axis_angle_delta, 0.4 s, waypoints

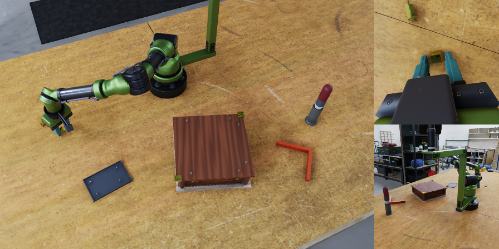R 68 -465 19, -14 -7 -99, -47 88 0, 34. Camera 943 -341 1097, -53 24 -81, 41 91 1

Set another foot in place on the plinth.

position: -0.1 0.0 -0.3; rotation: 0.09 0.01 -1.00 0.4
